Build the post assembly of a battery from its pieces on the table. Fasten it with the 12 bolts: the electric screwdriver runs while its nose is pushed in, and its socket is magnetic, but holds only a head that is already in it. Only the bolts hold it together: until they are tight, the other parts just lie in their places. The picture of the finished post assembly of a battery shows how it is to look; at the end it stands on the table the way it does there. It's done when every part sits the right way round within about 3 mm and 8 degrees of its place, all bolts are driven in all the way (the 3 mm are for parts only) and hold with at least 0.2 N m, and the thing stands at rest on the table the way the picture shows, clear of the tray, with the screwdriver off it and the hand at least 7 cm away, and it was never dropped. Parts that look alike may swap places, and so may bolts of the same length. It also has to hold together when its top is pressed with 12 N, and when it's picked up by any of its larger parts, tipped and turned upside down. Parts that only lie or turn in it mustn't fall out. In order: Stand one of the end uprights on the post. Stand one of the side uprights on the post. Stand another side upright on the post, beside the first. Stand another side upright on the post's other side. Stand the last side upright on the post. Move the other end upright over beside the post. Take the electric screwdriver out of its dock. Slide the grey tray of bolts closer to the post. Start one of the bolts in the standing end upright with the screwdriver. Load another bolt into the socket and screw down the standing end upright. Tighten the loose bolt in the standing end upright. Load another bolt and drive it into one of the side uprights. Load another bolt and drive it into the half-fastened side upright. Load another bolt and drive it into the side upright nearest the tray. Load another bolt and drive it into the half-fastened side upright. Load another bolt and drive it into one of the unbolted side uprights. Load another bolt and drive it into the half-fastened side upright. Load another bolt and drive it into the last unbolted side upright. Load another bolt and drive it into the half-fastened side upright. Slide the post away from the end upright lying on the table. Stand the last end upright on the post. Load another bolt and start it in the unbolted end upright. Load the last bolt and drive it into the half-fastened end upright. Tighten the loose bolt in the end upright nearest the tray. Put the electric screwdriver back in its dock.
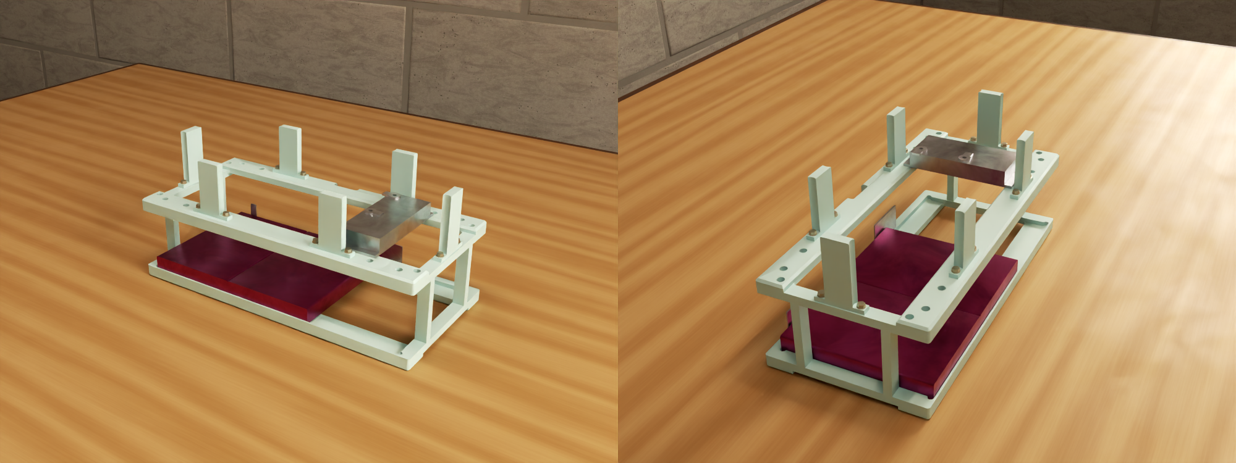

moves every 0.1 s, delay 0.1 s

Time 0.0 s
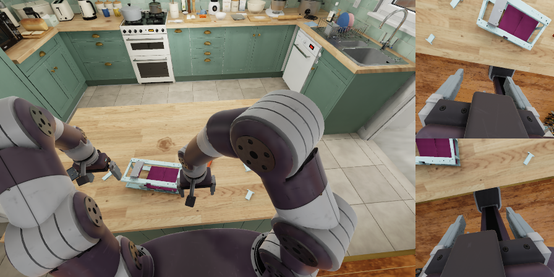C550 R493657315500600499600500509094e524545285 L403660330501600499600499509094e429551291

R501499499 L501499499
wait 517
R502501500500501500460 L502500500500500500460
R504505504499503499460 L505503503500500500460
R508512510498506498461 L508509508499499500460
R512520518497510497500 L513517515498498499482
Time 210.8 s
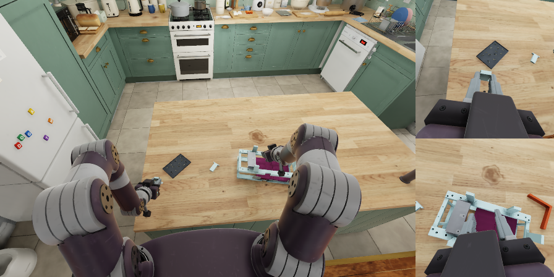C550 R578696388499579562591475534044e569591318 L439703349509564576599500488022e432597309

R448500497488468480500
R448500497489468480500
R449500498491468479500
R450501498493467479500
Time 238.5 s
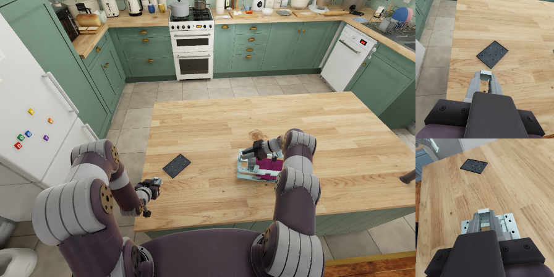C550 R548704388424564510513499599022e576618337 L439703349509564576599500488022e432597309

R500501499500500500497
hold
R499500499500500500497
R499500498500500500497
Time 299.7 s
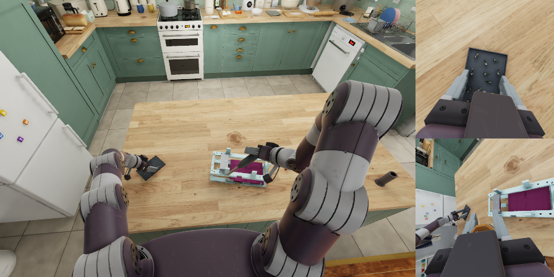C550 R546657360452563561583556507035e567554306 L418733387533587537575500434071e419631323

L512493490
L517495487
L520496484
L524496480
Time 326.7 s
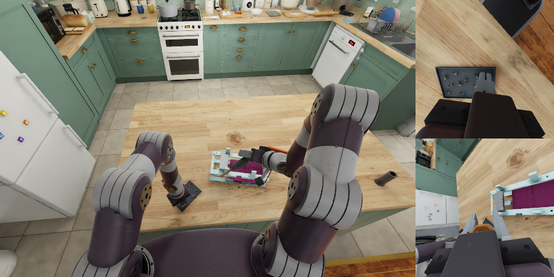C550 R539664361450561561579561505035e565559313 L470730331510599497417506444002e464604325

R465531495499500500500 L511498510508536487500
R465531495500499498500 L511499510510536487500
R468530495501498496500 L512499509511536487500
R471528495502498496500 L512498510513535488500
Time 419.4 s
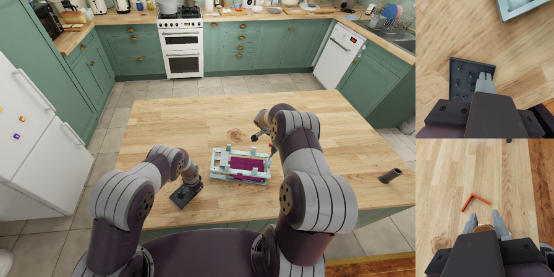C550 R591665382561577518529499404035e551578317 L484727347505600505576500435002e472608314

R499500499
hold
R499498499
hold
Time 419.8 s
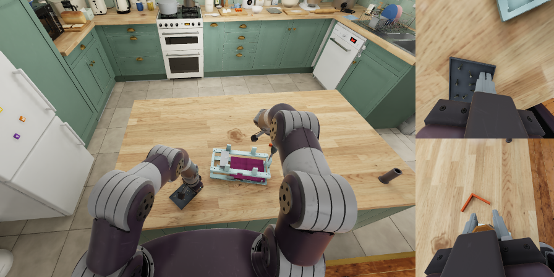C550 R591665382561577518529499404035e551578317 L485727347505600505576500435002e472608314

hold
hold
R499498498
hold
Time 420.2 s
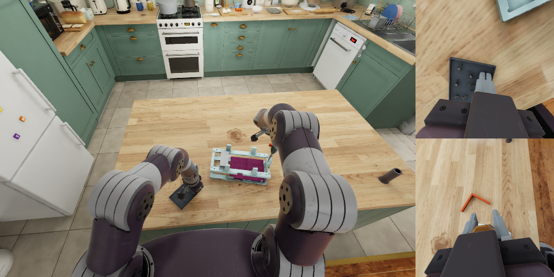C550 R591665382561577518529499404035e551578317 L484727347505600505576500435002e472608314

hold
hold
hold
hold
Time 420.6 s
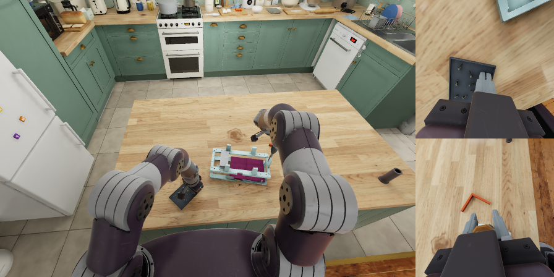C550 R591665382561577518529499404035e551578317 L484727347505600505576500435002e472608314

hold
hold
hold
hold
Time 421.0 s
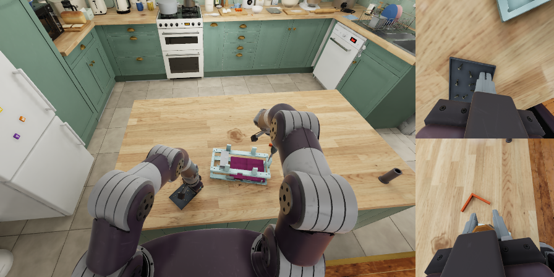C550 R591665382561577518529499404035e551578317 L484727347505600505576500435002e472608314

hold
hold
hold
hold
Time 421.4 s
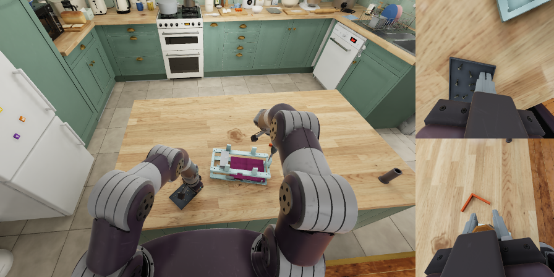C550 R591665382561577518529499404035e551578317 L484727347505600505576500435002e472608314

hold
hold
hold
hold
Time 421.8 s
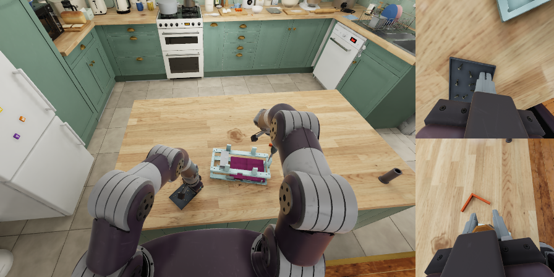C550 R591665382561577518529499404035e551578317 L484727347505600505576500435002e472608314

hold
hold
hold
hold
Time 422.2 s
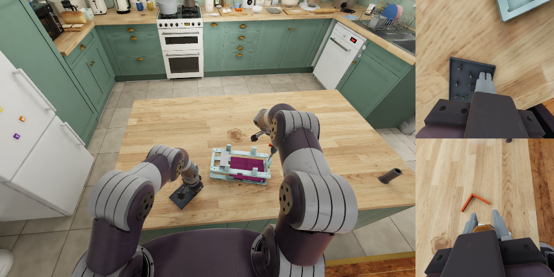C550 R591665382561577518529499404035e551578317 L484727347505600505576500435002e472608314

hold
R499501499
R499503499
R499505498
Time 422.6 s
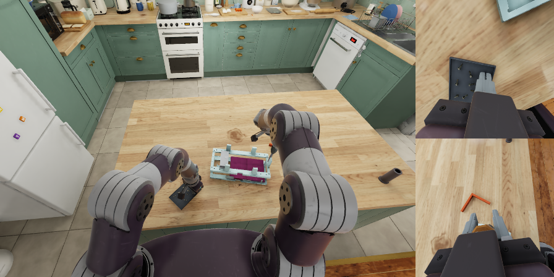C550 R591665382561577518529499404035e551578317 L485727347505600505576500435002e472608314

hold
R500503499
R500503499
hold
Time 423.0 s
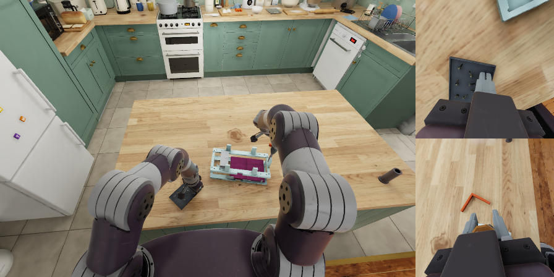C550 R591666382561577518529499404035e551579318 L485727347505600505576500435002e472608314

hold
hold
R500503499
hold
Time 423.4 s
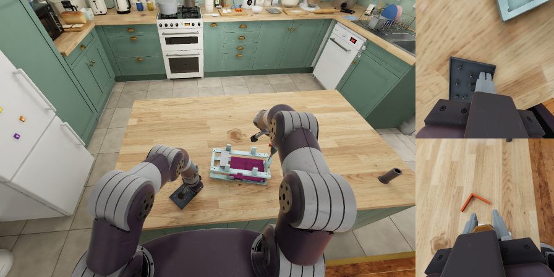C550 R591666382561577518529499404035e551579318 L485727347505600505576500435002e472608314

hold
R499503498
hold
hold
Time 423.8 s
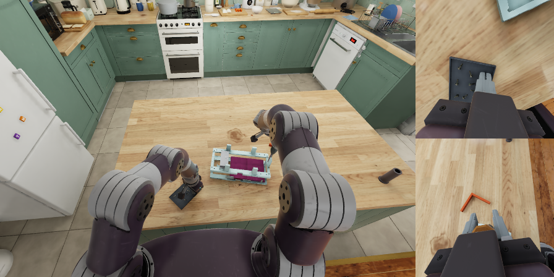C550 R591667382561577518529499404035e551579318 L485727347505600505576500435002e472608314

R500503499
hold
hold
hold
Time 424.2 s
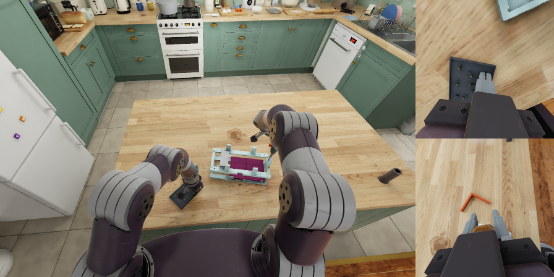C550 R591667383561577518529499404035e551579318 L485727347505600505576500435002e472608314

R500503498
hold
hold
R499503499
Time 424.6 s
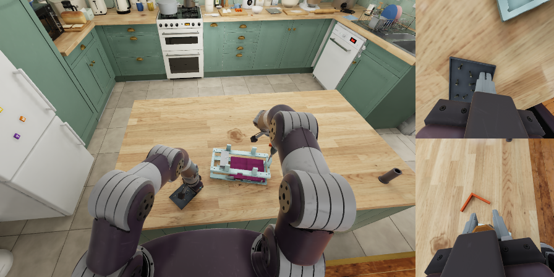C550 R591667382561577518529499404035e551579318 L485727347505600505576500435002e472608314

hold
R500503498
R500503498
hold
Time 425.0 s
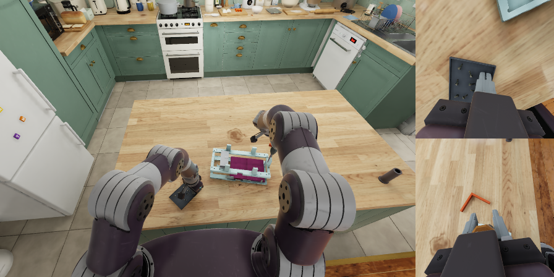C550 R591667382561577518529499404035e551579318 L485727347505600505576500435002e472608314

hold
R500503499
hold
hold
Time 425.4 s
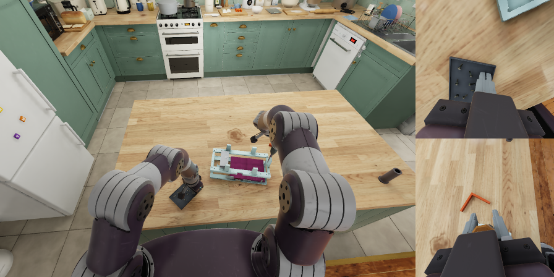C550 R591667383561577518529499404035e551580318 L485727347505600505576500435002e472608314

R499503498
hold
hold
R500503499
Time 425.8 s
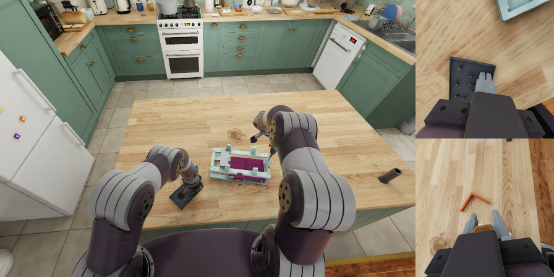C550 R591668382562577518529499404035e551580318 L485727347505600505576500435002e472608314

hold
hold
hold
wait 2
Re500508498
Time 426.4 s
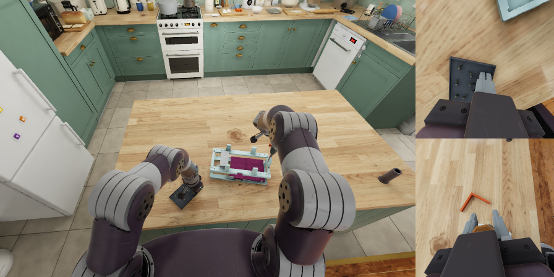C550 R591668383561577518529499404035e551580319 L485727347505600505576500435002e472608314

hold
hold
hold
hold
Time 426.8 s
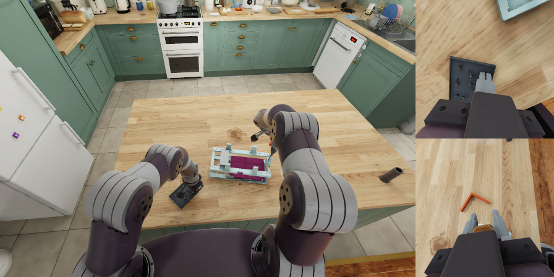C550 R591665383561577518529499404035e551579318 L485725347505600505576500435002e472606314

hold
hold
hold
hold
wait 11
